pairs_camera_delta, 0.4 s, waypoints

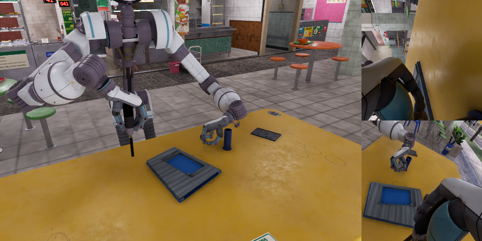R -190 20 941, -2 90 44, 96 -9 25, 24, tips 22 31 153, 35 74 155, 9 77 154. L 146 126 1285, -27 84 -48, 94 12 -32, 0, tips 25 -51 133, 28 -66 134, 9 -56 81. Base. Camera 1458, -3 -91 -42

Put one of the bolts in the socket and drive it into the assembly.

R: position x=+0 y=-2 z=-1 rotation rx=-0.1 ry=+0.0 rz=+0.0 grip=-15 thumb thumb_x=+3 thumb_y=+32 thumb_z=-10 index index_x=-4 index_y=-16 index_z=-6 middle middle_x=-1 middle_y=-16 middle_z=-7 | L: position x=+0 y=-1 z=+0 rotation rx=+0.1 ry=+0.0 rz=+0.0 thumb thumb_x=+0 thumb_y=-2 thumb_z=-1 index index_x=+1 index_y=+3 index_z=-2 middle middle_x=+0 middle_y=+0 middle_z=+0 | base forward=+0 left=+0 turn_left=+0.0
